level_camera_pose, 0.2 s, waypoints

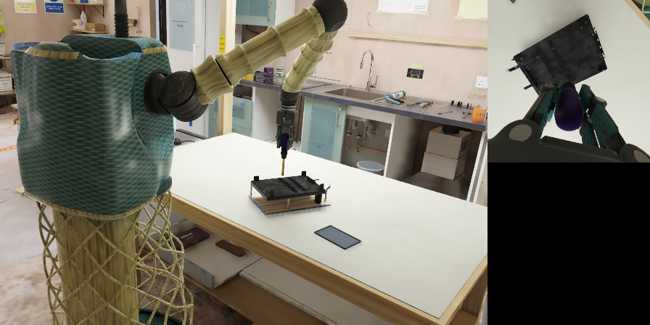R 201 547 1784, 0 100 1, -93 -1 38, 32. Base. Camera 800, 1 34 94, 100 -4 0
R550637696500600501407499538032 B500500500

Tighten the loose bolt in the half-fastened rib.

R550637696500600501407499538000
